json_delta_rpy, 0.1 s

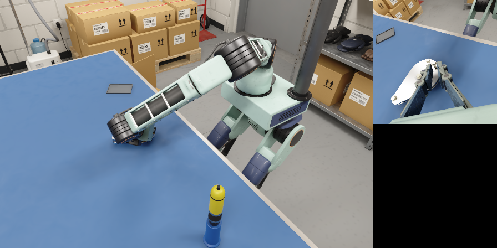R 447 -84 60, -51 -55 -65, -71 71 -4, 14. Camera 769 655 752, -42 -64 -64, -84 54 1

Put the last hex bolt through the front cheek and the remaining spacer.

{"arm": {"position": {"x": 1.2, "y": 1.1, "z": -1.7}, "rotation": {"roll": -1.5, "pitch": 1.8, "yaw": -0.1}, "grip": 0.06}}
